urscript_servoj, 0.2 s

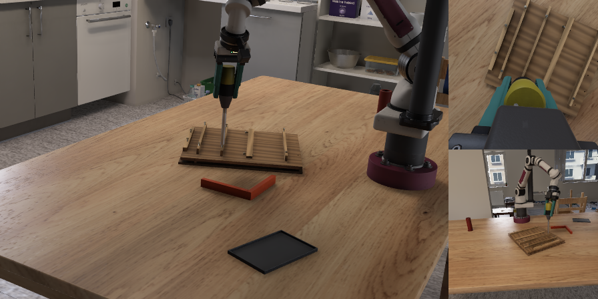R joints -31 32 88 -39 67 71, 429 174 180, 21 -23 -95, -74 -67 0, 38. Camera -309 1556 567, 44 -84 -32, -87 -49 6
servoj([-0.5436, 0.5623, 1.5403, -0.6871, 1.1773, 1.2470])
rq_move(135)

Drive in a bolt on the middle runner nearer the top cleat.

servoj([-0.5454, 0.5682, 1.5457, -0.6880, 1.1675, 1.2567])
rq_move(167)
